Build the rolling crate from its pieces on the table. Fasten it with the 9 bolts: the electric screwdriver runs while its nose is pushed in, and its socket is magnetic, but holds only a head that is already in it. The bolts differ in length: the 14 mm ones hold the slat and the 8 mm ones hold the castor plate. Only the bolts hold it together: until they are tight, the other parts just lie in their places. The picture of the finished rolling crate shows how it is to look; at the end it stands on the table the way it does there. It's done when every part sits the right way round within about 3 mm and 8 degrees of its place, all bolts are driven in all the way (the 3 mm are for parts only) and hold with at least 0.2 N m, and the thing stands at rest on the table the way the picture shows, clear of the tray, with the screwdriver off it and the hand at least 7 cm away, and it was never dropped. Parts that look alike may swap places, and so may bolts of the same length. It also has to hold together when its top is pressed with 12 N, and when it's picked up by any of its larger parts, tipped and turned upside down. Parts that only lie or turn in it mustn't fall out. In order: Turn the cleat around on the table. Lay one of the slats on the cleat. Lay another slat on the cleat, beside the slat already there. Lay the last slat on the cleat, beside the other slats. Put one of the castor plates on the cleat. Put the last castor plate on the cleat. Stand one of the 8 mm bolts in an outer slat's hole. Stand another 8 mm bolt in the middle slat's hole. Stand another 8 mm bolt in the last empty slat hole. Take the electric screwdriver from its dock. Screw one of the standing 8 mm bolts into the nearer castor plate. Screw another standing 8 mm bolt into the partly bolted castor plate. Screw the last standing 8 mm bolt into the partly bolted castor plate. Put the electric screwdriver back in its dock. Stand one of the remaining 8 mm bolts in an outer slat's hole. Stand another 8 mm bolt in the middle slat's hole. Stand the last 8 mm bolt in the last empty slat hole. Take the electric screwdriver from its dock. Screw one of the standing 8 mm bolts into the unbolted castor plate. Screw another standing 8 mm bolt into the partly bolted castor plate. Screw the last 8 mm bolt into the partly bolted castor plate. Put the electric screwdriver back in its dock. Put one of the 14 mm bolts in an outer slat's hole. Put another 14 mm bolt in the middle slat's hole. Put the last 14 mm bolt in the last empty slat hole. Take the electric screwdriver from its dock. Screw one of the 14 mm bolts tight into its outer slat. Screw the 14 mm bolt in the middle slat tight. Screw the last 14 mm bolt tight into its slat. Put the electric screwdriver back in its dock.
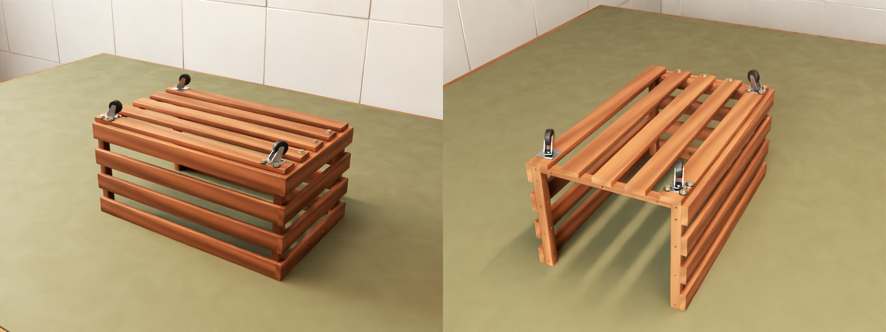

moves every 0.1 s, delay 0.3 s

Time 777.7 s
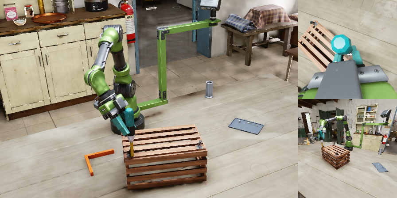C527 R475681534551580468446501416029e458618628

R500505500
hold
hold
hold
R500505500
